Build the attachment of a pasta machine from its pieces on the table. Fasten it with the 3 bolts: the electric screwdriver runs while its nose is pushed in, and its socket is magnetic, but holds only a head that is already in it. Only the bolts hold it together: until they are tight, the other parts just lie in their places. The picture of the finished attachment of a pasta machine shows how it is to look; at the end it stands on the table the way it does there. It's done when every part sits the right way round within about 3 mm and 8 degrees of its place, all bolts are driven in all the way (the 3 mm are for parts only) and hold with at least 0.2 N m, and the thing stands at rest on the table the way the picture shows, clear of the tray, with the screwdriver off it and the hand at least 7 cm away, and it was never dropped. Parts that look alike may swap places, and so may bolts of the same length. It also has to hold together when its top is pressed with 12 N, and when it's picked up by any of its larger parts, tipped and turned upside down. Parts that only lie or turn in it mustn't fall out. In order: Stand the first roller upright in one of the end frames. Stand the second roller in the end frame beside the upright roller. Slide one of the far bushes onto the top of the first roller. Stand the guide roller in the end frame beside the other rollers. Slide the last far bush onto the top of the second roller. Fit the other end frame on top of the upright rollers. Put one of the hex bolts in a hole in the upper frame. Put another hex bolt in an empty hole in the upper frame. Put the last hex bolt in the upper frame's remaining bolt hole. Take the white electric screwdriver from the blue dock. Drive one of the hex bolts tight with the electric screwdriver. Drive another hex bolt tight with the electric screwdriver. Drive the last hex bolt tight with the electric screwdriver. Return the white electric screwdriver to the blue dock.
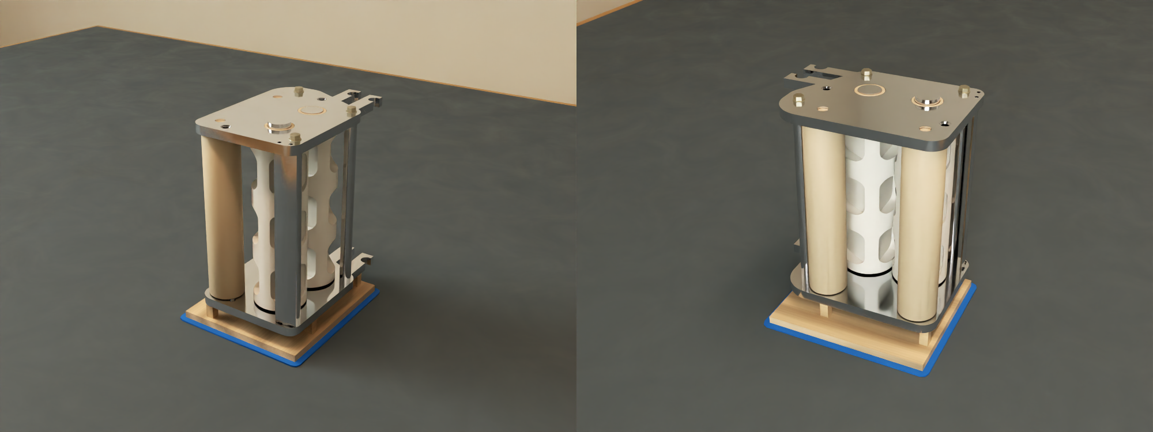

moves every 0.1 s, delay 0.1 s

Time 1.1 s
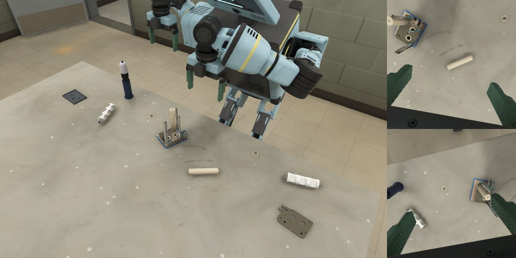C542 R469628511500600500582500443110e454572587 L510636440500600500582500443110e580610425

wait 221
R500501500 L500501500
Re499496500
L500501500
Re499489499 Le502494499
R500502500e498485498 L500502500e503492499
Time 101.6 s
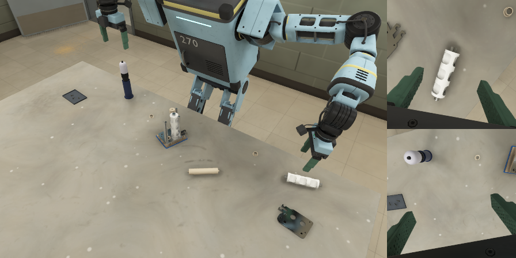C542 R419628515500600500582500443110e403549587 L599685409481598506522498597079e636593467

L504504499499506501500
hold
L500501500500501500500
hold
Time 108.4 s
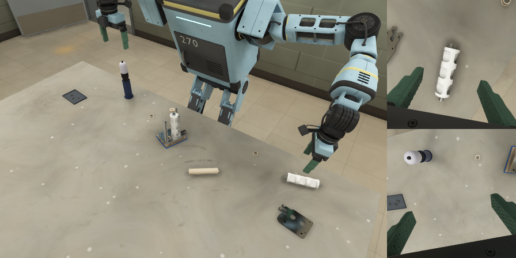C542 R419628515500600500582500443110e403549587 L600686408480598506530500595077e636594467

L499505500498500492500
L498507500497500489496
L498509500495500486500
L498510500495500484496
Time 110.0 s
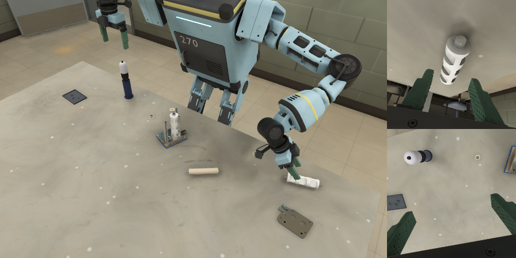C542 R419628515500600500582500443110e403549587 L597701409560578481530500595052e625623451

L504513499
L504513499500500498495
L504512498
L504511498
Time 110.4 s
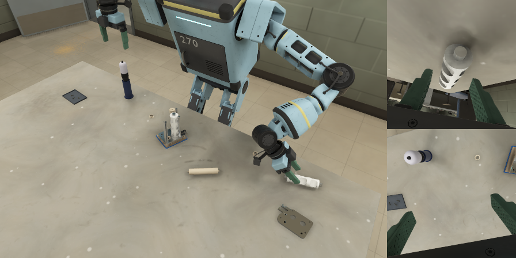C542 R419628515500600500582500443110e403549587 L598706408566572480530500595050e622629450

L504508499
L502506500
L501503499
L500502499
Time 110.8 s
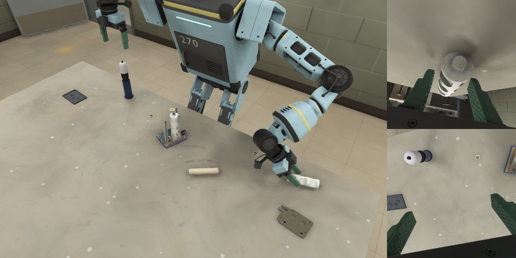C542 R419628515500600500582500443110e403549587 L600710408566572480530499595050e621631450

hold
hold
L500500500500500500460
L500500500500500500460
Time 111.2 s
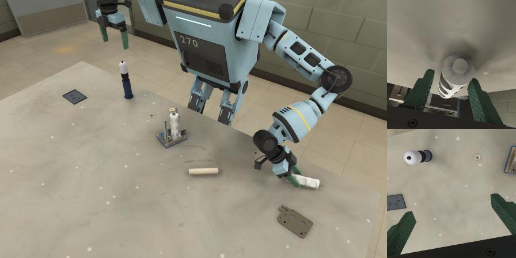C542 R419628515500600500582500443110e403549587 L600710407566572480530499595050e621631450

L500500500500500500460
L500500500500500500490
L500500500500500500490
L500500500500500500490
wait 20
L500499500
L500496500
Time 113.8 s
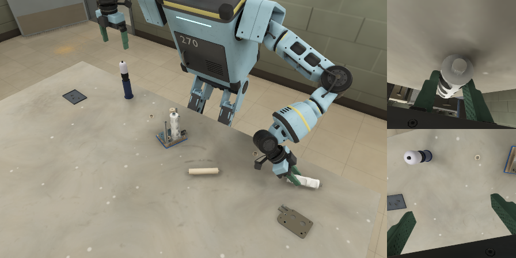C542 R419628515500600500582500443110e403549587 L600710408566572480530499595034e621631450

L499491500
L497484501501501500500
L494477503503502500500
L489470505506503501500
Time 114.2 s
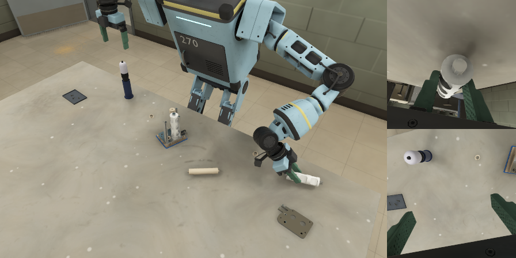C542 R419628515500600500582500443110e403549587 L598704408566573480531498595034e622627450

L483465507508504501500
L478463509511506501500
L474463511513508501500
L471464511514509502500
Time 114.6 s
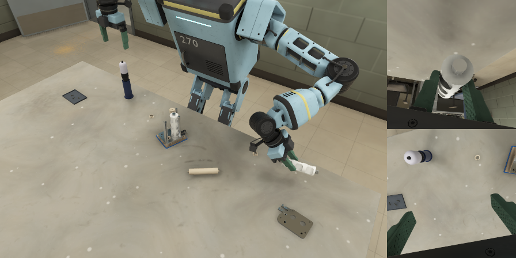C542 R419628515500600500582500443110e403549587 L591691411563576485538486591034e623624450

L471468511513508502500e490497489
L475477509511507502500e488492487
L480484507509505501500e489488488
L482486506507504501500e489486489
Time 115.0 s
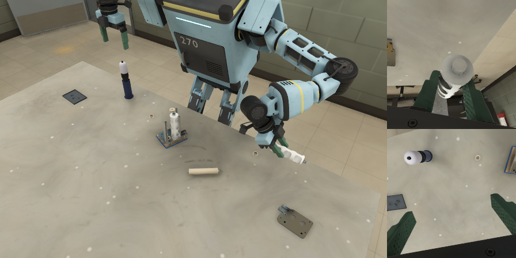C542 R419627515500600500582500443110e403549587 L579678416559581493550471582034e618620444

L481486507507505502500e489486489
L476485509510507503500e486485487
L471481511511508503500e482484485
L467479512512508503500e478485484
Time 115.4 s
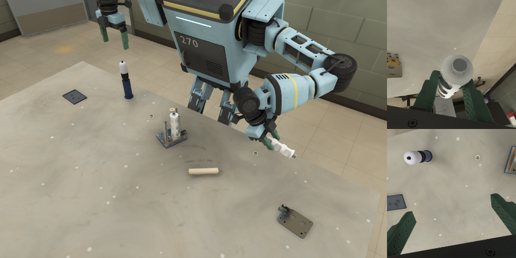C542 R419628515500600500582500443110e403549587 L570673419556583498557464574034e614615441

L464480514513510504500e476487484
L460481514514511505500e473485484
L458482515514511506500e470481484
L457484515514511506500e468476486
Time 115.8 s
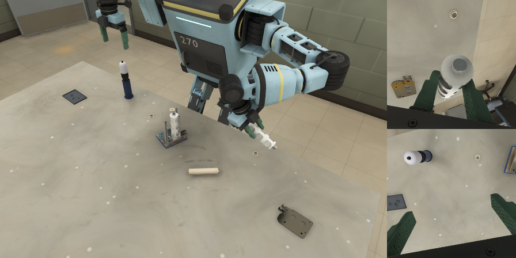C542 R419627515500600500582500443110e403549587 L554664425550586506570455556034e604609434

L458487515513511506500e467475488
L458487514512511507500e468478490
L460491515513511507500
L459490514513511508500
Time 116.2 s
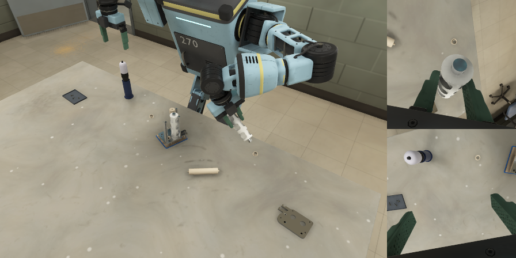C542 R419628515500600500582500443110e403549587 L536659432544589515582454534034e590599428

L459492514512511509500
L460495515511512509500e471498495
L460496516511512509500
L461495515511512509500
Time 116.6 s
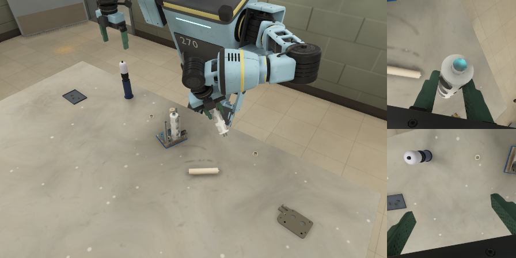C542 R419628515500600500582500443110e403549587 L518656438536590524591461511034e577599425

L462495514511511509500
L463496514510511510500
L463497514510512510500e474503500
L464497514510512511500
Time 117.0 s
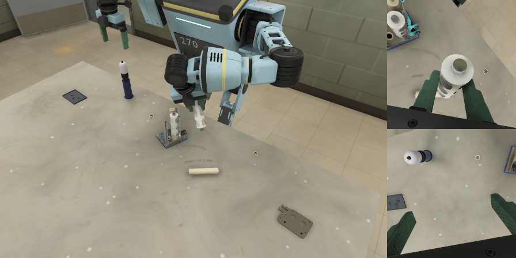C542 R419628515500600500582500443110e403549587 L502654444528590533596475489034e565600424

L464497513509511511500
L469499511508510510500
L473499510507509509500
L480499508505507508500
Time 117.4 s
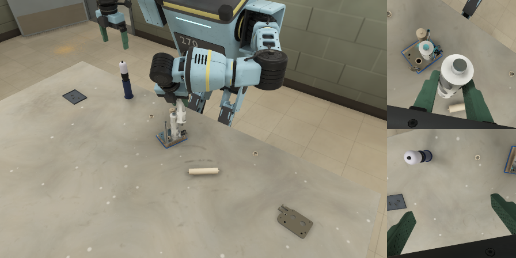C542 R419628515500600500582500443110e403549587 L487653449520589541595492471034e555603425

L487500505503505505500
L493500502502503503500
hold
hold
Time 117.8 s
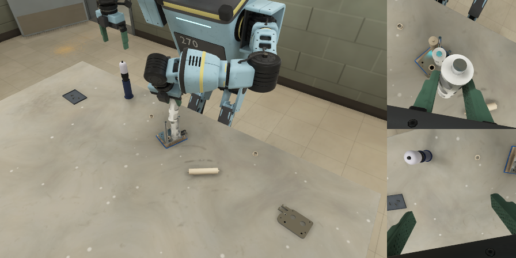C542 R419628515500600500582500443110e403549587 L482654451516588544593500464034e550605425

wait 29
L499499501501500500500
L497496503503500499500
L495493506505500498500
L490492510508500497500
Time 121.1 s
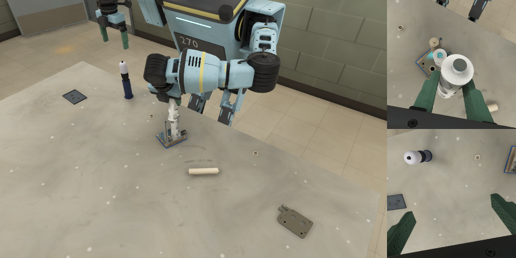C542 R419628515500600500582500443110e403549587 L481653452517587546593500464034e550606425

L486493514511500496500e479503505
L484499516513500495500
L484507516513500495500
L488518513511500496500
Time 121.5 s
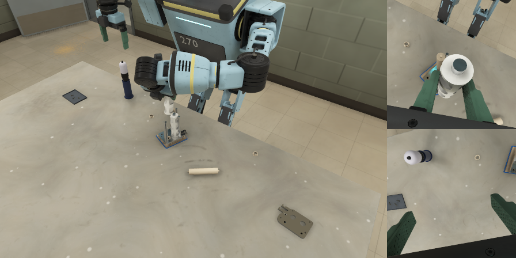C542 R419628515500600500582500443110e403549587 L476651457522578558593500464034e542607427

L492524508507500497500
L497530504504500499500
L499534501
L501538500e498516503
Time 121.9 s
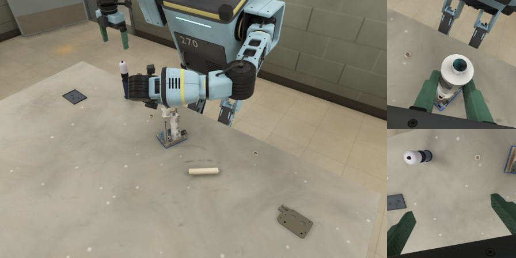C542 R419628515500600500582500443110e403549587 L472661461525570567593501464034e536616430

L501540500
L501538501
L500534501
L500526501
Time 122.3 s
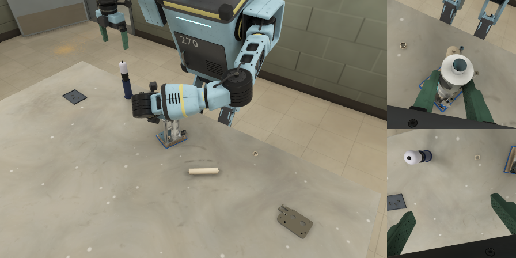C542 R419628515500600500582500443110e403549587 L473680461525570567593501464034e534626432

L501519500
L501510500
L500505500
hold
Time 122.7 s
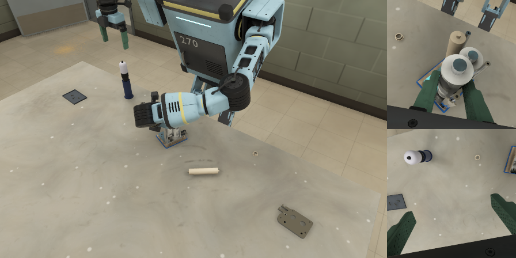C542 R419628515500600500582500443110e403549587 L473687461525570567593501464034e534629433

hold
hold
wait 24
L500500500500500499500
L500502500
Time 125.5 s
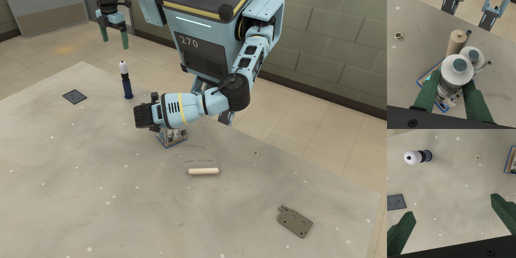C542 R419628515500600500582500443110e403549587 L473687461525570567593501464034e534629433

L500503500
L500505501
L500505501
L500499500
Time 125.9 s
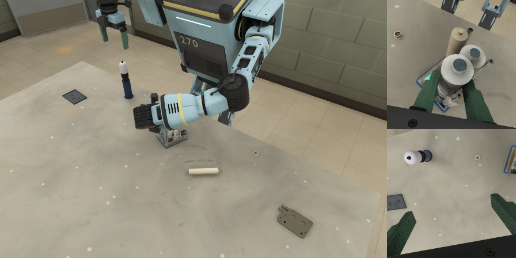C542 R419628515500600500582500443110e403549587 L473688461526570567593500464034e533630434

hold
hold
hold
hold
hold
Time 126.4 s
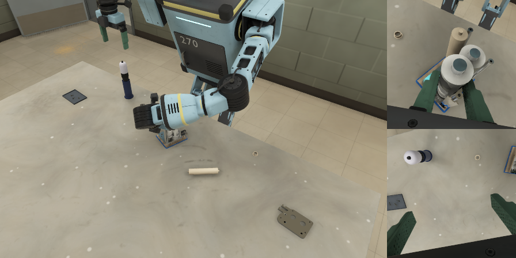C542 R419628515500600500582500443110e403549587 L473688461526570567593500464034e533630434

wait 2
L500500500
hold
L500501500
hold
L501501500
hold
L501501501
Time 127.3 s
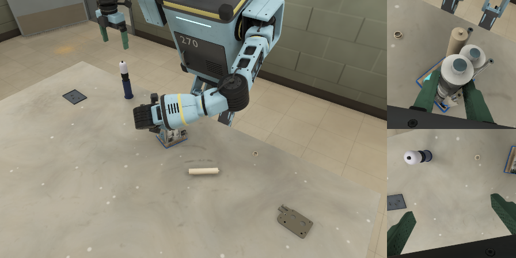C542 R419628515500600500582500443110e403549587 L473688461525570567593500464034e533630434

hold
L500500502
hold
L499500501
L499500500
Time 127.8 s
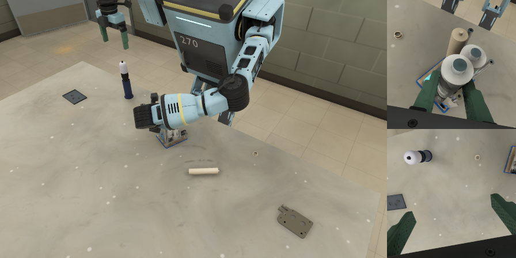C542 R419628515500600500582500443110e403549587 L473688462526570567593500464034e533630434

hold
L500500500
hold
L501500500
hold
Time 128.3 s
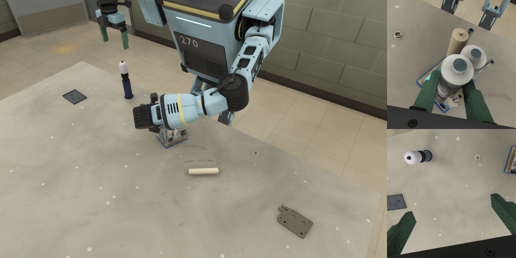C542 R419628515500600500582500443110e403549587 L472688462526570567593500464034e533630434

hold
hold
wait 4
Le504528508
hold
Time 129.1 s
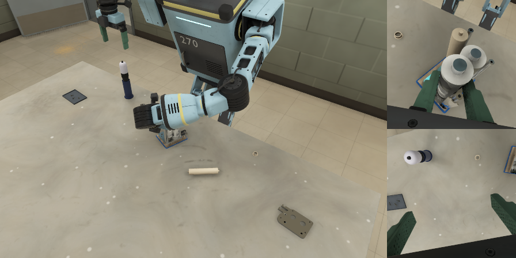C542 R419628515500600500582500443110e403549587 L472688462526570567593500464034e533630434

L500502499
L500500500
hold
hold
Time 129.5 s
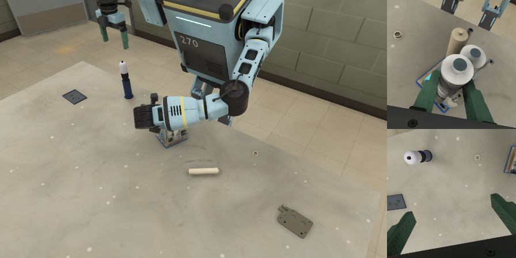C542 R419628515500600500582500443110e403549587 L473688462526570567593500464034e534637436

hold
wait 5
L499500499
hold
L500500499
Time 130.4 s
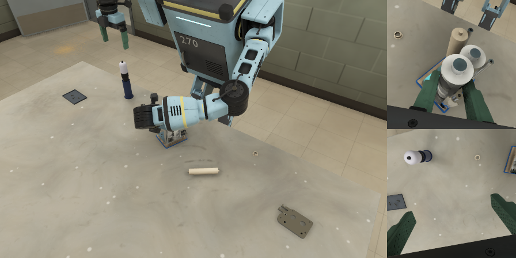C542 R419628515500600500582500443110e403549587 L472688461526570567593500464034e534637436

L501500500
hold
L501500501
hold
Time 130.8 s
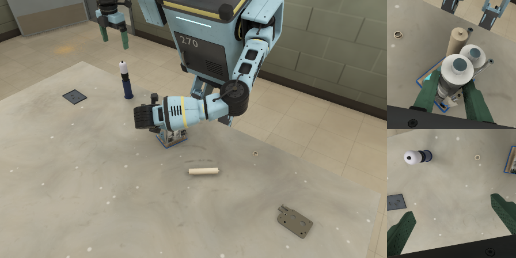C542 R419628515500600500582500443110e403549587 L473688461525570567593500464034e534637436

L500500502
L499500501
hold
L499500500
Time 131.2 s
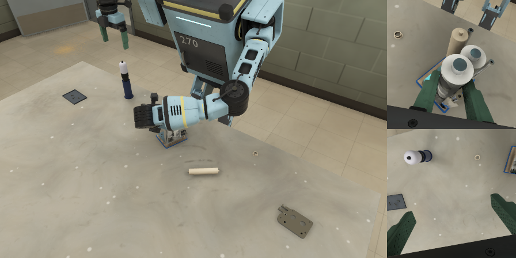C542 R419628515500600500582500443110e403549587 L472688462526570567593500464034e534637436

L499500499
hold
L501500498
hold
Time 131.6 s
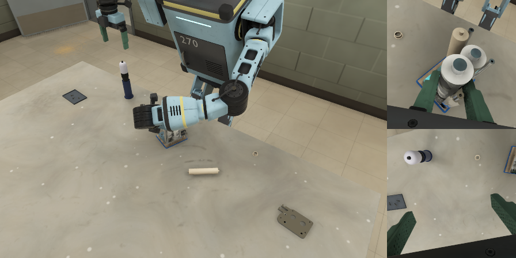C542 R419628515500600500582500443110e403549587 L472688461526570567593500464034e534637436

L502500500
L502500501
L502501502
L501501503
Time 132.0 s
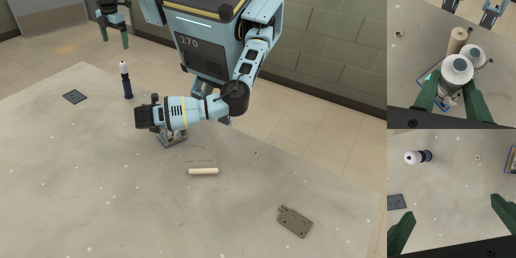C542 R419628515500600500582500443110e403549587 L473688461525570567593501464034e535637435

L500500503
L499500502
L499500500
L499500499
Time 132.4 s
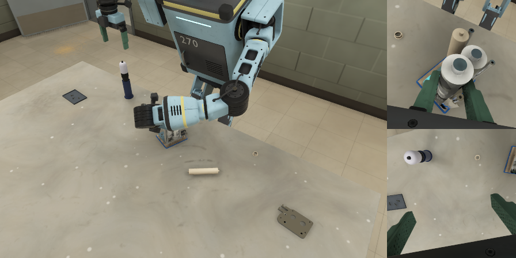C542 R419628515500600500582500443110e403549587 L472688462525570567593500464034e534637436

hold
L501500499
hold
hold
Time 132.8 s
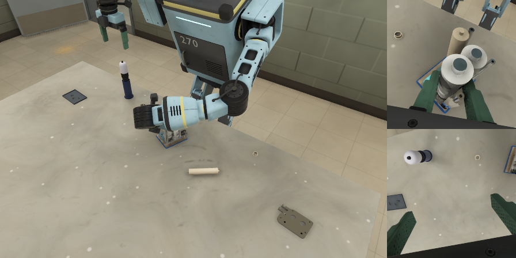C542 R419628515500600500582500443110e403549587 L472689462525570567593500464034e534637436

hold
hold
Le501518508
hold
hold
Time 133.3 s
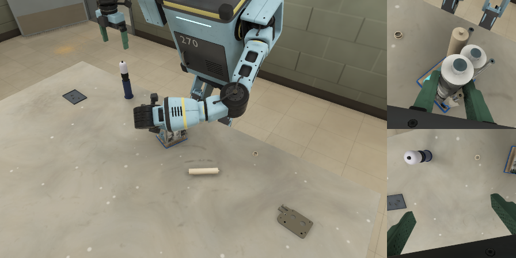C542 R419628515500600500582500443110e403549587 L472689462525570567593500464034e534640437

L501500500
L501501501e500496498
L501503501
L501504500e498495498
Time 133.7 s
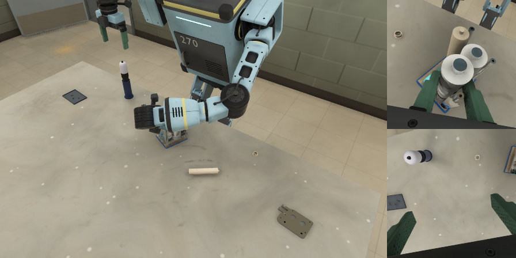C542 R419628515500600500582500443110e403549587 L472689462525570567593501464034e535641437

L501505500
L501505500
L500505501
L500505500
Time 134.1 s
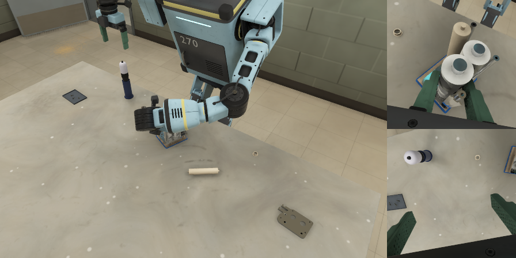C542 R419628515500600500582500443110e403549587 L472691462525570567593501465034e534640437

L501504500
L501504500
L500499500
hold
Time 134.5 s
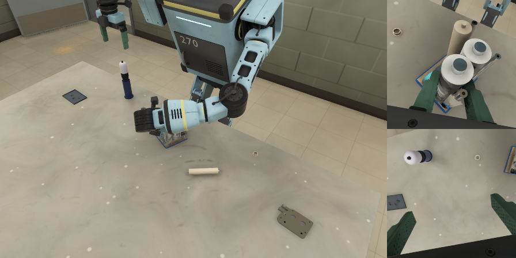C542 R419628515500600500582500443110e403549587 L472692462525570567593500464034e534641438

L500500500500500500500
hold
hold
hold
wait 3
